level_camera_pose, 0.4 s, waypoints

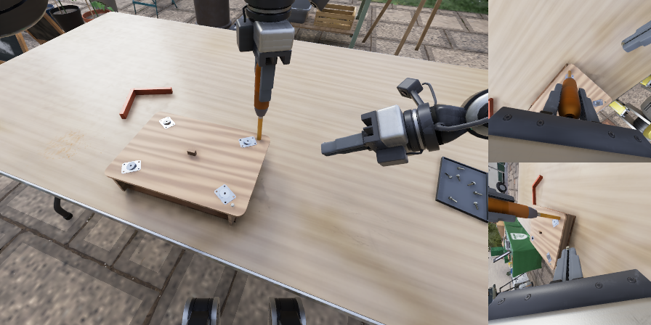R 160 308 274, -72 63 27, 69 68 25, 2. L 35 237 362, 0 100 0, 17 0 -98, 30. Base. Head 0 52. Camera 436, 0 79 62, 100 0 0
R540577318428563527569568525002 L509559340500600500517500402030 B500500500 E500500

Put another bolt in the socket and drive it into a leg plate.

R523579319417547531553549569000 L509561341500600500517500401000 E499500
